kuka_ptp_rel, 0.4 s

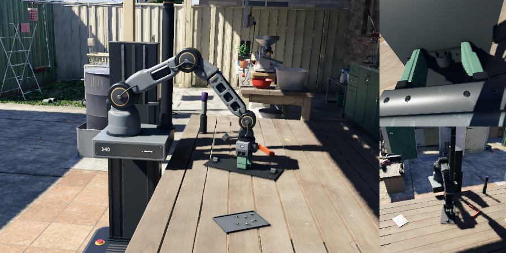R joints -85 53 86 1 41 -163, 102 521 24, 0 1 -100, -92 38 1, 54. Torso joints 480. Base. Camera 1658 389 571, -97 -6 -25, -7 100 3

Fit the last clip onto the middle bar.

PTP_REL {A1 0.00, A2 -0.12, A3 0.03, A4 0.00, A5 0.09, A6 0.00}
GRIP(68.7)
